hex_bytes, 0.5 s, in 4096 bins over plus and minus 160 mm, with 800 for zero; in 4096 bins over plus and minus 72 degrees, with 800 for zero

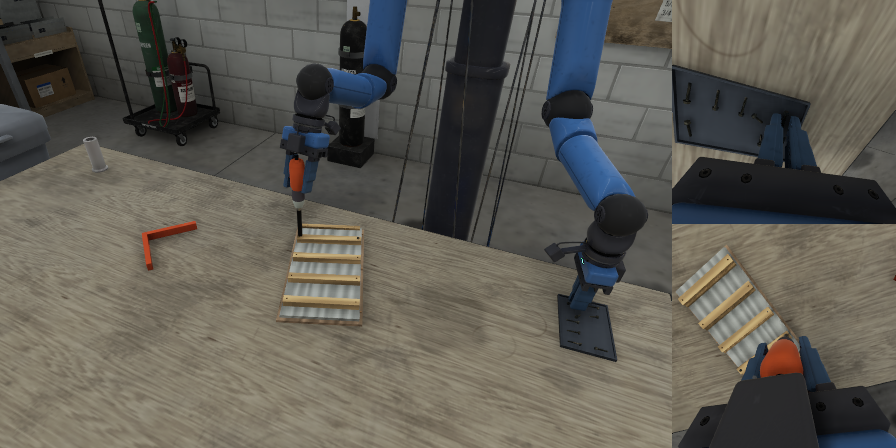R -83 492 849, -18 94 -28, -86 -1 51, 39. L 507 646 640, 2 100 5, 25 -6 97, 10. Base. Camera 665, 0 58 82, 100 -1 0

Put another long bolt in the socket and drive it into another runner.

7FE80680A800800800FCD7E380783A84880B800E3E800800800
